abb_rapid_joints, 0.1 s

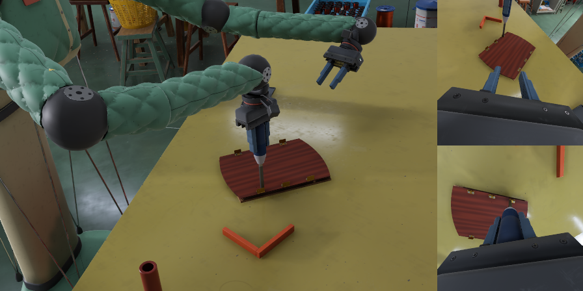R joints 72 32 -93 97 -110 81 -80, 768 -73 929, 4 -4 -100, -54 -84 2, 36. L joints 54 23 -36 47 96 -110 74, 912 254 961, -44 -71 -54, -84 54 -3, 40. Torso joints 840. Camera 1040 -1172 1655, -28 80 -54, 96 28 -9
T_ROB_R: MoveAbsJ [72.4,32.4,-93.0,97.4,-109.9,81.3,-79.7], vmax, fine, tool0;
T_ROB_R: g_MoveTo 35.6;
T_ROB_L: MoveAbsJ [53.6,23.5,-36.0,46.8,95.7,-110.2,73.6], vmax, fine, tool0;
T_ROB_L: g_MoveTo 40.3;
Set_torso [839.6];

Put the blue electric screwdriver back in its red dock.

T_ROB_R: MoveAbsJ [72.8,31.7,-93.7,97.9,-111.2,82.2,-78.2], vmax, fine, tool0;
T_ROB_R: g_MoveTo 0.0;
